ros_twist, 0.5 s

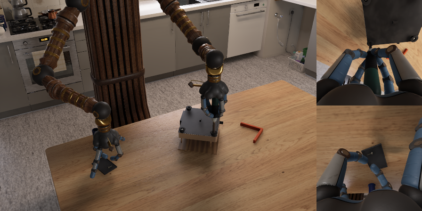R 649 -333 816, -1 0 -100, -76 -65 0, 16, tips 0 -18 163, 146 0 158, 0 18 163, -146 0 158. L 806 165 1012, 1 3 -100, -100 2 -1, 23, tips 0 21 177, 14 -8 176, -12 -21 177, -26 11 176. Base. Camera 1850 -609 1832, -78 36 -51, 44 90 -4

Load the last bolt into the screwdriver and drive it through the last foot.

right_twist: {linear: {x: -0.001, y: 0.001, z: 0.001}, angular: {x: 0.00, y: 0.00, z: 0.00}}
right_gripper: {position: 0.016}
right_thumb: {thumb_x: 0.000, thumb_y: 0.000, thumb_z: 0.000}
right_index: {index_x: 0.000, index_y: 0.000, index_z: 0.000}
right_middle: {middle_x: 0.000, middle_y: 0.000, middle_z: 0.000}
right_ring: {ring_x: 0.000, ring_y: 0.000, ring_z: 0.000}
left_twist: {linear: {x: 0.000, y: -0.001, z: 0.069}, angular: {x: 0.00, y: 0.00, z: 0.00}}
left_gripper: {position: 0.007}
left_thumb: {thumb_x: 0.000, thumb_y: 0.000, thumb_z: 0.000}
left_index: {index_x: -0.001, index_y: -0.002, index_z: -0.002}
left_middle: {middle_x: -0.002, middle_y: -0.001, middle_z: -0.001}
left_ring: {ring_x: -0.002, ring_y: 0.002, ring_z: 0.000}
cmd_vel: {linear: {x: 0.000, y: 0.000}, angular: {z: 0.000}}
